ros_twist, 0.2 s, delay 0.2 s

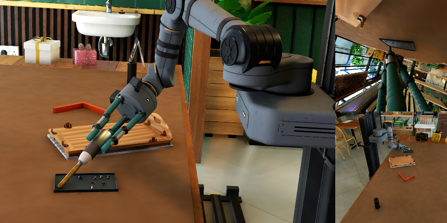R 495 -3 78, 49 74 -46, -59 -11 -80, 37. Base. Camera 337 1227 528, -1 -96 -28, -100 -1 6

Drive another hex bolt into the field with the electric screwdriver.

twist: {linear: {x: -0.022, y: -0.047, z: 0.011}, angular: {x: 0.00, y: 0.00, z: 0.00}}
gripper: {position: 0.020}
cmd_vel: {linear: {x: 0.000, y: 0.000}, angular: {z: 0.00}}
